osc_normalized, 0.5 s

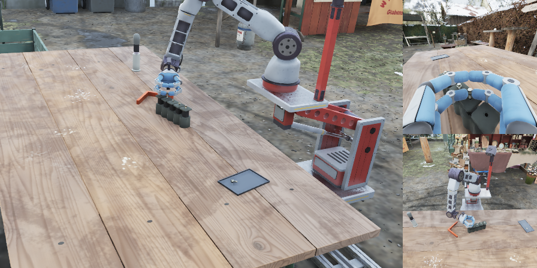R 832 -41 877, 42 90 -14, 91 -42 0, 0, tips 18 -7 130, 18 5 130, -18 11 131, -18 -11 131. Base. Camera 1531 1578 1544, -43 -79 -44, -89 44 7

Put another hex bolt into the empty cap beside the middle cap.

[-0.001, -0.002, -0.021, 0.006, -0.014, 0.000, 1.00, 0.000, 0.000, 0.000, 0.000, 0.000, 0.000, 0.000, 0.000, 0.000, 0.000, 0.000, 0.000, 0.000, 0.000, 0.000]
